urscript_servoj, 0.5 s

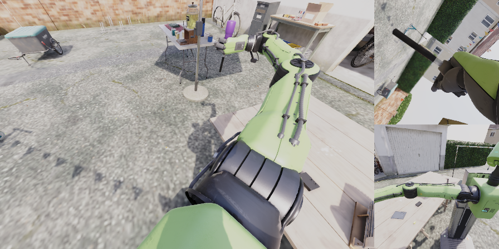R joints -3 93 39 77 0, 463 -682 469, 98 -19 -4, 18 98 -6, 0, tips 10 57 120, 19 43 117, 6 46 74, -9 35 63. Torso joints 694. Base. Head -48 50. Camera 101 -58 685, 43 -48 -76, -74 -67 0
servoj([-0.0508, 1.6239, 0.6770, 1.3457, -0.0002])
rq_move(255)
set_thumb([0.010, 0.057, 0.120])
set_index([0.019, 0.043, 0.117])
set_middle([0.006, 0.046, 0.074])
set_ring([-0.009, 0.035, 0.063])
set_torso([0.694])
set_base([0.000, 0.000, 0.0000])
set_head([-0.8376, 0.8705])

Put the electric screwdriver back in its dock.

servoj([-0.0536, 1.6152, 0.5250, 1.4558, -0.0013])
set_thumb([0.022, 0.082, 0.106])
set_index([0.021, 0.033, 0.112])
set_middle([0.006, 0.045, 0.072])
set_ring([-0.009, 0.037, 0.061])
set_torso([0.698])
set_base([-0.010, 0.000, 0.0527])
set_head([-0.8361, 0.8719])
